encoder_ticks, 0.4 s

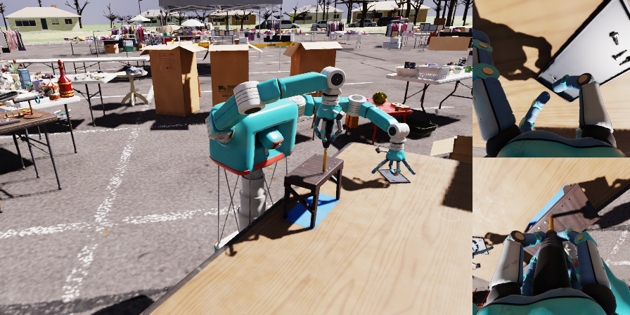R joints 122 46 -86 76 -59 98 47, 485 -124 331, -1 0 -100, -98 -18 1, 28, tips 0 -21 122, 21 0 123, 0 21 122, -20 0 122. L joints 77 65 -79 75 -82 70 157, 570 377 34, 9 -10 -99, -66 74 -14, 11, tips 0 12 111, 96 0 108, 0 -12 111, -92 0 112. Torso joints 336. Base. Camera 1070 -1144 722, -67 64 -38, 70 71 -2
3441,2572,1073,2918,1382,3166,2580,28,0,-21,122,21,0,123,0,21,122,-20,0,122,2919,2789,1154,2907,1111,2846,3832,11,0,12,111,96,0,108,0,-12,111,-92,0,112,336,0,0,2048

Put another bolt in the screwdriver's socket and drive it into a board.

3433,2574,1072,2930,1378,3155,2585,13,1,2,109,-13,0,101,3,-12,100,11,0,102,2901,2777,1148,2897,1101,2825,3841,11,0,12,111,96,0,109,0,-12,111,-96,0,108,336,0,0,2048
